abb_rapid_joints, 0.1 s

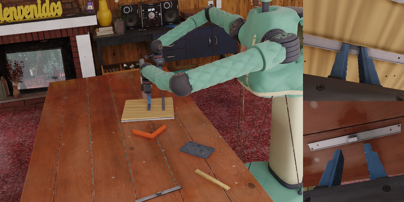R joints 28 96 -47 114 87 -71 18, 542 -659 837, 0 0 -100, 4 -100 0, 34. L joints 79 5 -95 88 -101 83 -108, 701 -244 804, 1 -1 -100, 22 98 -1, 17. Torso joints 630. Camera 1000 1741 1659, -14 -91 -39, -98 19 -8
T_ROB_R: MoveAbsJ [28.3,95.7,-46.7,113.6,86.9,-71.1,18.2], vmax, fine, tool0;
T_ROB_R: g_MoveTo 34.0;
T_ROB_L: MoveAbsJ [79.5,5.0,-94.7,88.1,-101.5,83.1,-108.3], vmax, fine, tool0;
T_ROB_L: g_MoveTo 17.0;
Set_torso [630.3];

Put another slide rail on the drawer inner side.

T_ROB_L: MoveAbsJ [79.4,5.0,-94.8,88.1,-101.5,83.0,-108.3], vmax, fine, tool0;
T_ROB_L: g_MoveTo 10.0;
